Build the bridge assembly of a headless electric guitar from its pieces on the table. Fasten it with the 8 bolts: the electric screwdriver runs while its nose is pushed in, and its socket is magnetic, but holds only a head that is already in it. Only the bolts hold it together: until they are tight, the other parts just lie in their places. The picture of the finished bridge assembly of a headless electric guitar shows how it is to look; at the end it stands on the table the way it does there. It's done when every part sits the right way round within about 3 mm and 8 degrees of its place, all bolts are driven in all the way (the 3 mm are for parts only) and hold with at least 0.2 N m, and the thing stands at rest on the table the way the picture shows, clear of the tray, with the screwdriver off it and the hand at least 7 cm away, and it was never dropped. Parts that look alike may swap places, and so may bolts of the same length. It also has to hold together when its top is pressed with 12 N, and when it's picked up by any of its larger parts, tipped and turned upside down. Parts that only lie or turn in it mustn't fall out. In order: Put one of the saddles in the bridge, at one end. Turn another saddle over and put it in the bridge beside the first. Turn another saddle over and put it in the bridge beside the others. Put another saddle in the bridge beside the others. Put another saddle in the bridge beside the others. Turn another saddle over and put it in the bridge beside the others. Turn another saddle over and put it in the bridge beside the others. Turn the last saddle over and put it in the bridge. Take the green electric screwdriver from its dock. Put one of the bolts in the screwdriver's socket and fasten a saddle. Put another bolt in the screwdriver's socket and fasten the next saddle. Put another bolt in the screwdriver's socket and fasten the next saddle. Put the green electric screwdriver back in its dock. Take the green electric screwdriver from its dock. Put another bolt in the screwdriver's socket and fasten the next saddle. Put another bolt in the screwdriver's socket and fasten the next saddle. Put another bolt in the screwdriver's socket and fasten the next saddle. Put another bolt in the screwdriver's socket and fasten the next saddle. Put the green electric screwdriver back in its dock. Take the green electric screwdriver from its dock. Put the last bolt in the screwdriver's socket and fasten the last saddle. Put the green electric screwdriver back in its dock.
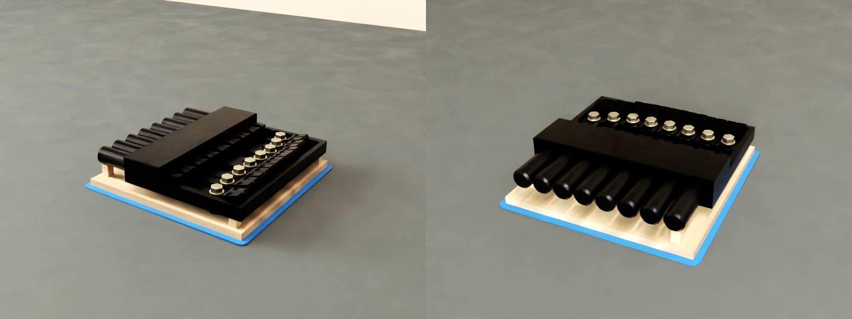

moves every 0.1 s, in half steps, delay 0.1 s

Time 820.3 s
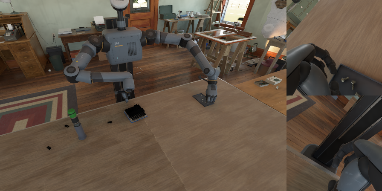C537 R461672468500600500469500595014t517524608i526567609m506544575r487540567e388604446 L619674460500600500514500599005t517469608i525439609m506456575r487460567e585585549

Ri500497499m500500497r500500497
Rt501502499i500497500m500500497r500500497
Rt501503499m500500497r500500497
Rt500503500i500498500m500500497r500500497
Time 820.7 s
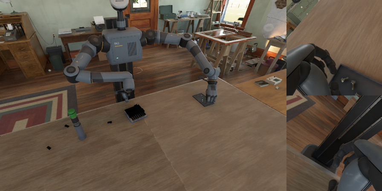C537 R461672468500600500469500595013t517525607i526566608m506544571r487540563e388604446 L619674460500600500514500599005t517469608i525439609m506456575r487460567e585585549

Ri500498500m500500497r500500497
Rt500502500i500498500m500500497r500501498
Rt500499501i500502501m500499500r500501501
Rt500499501i500502501m500500507r500499506
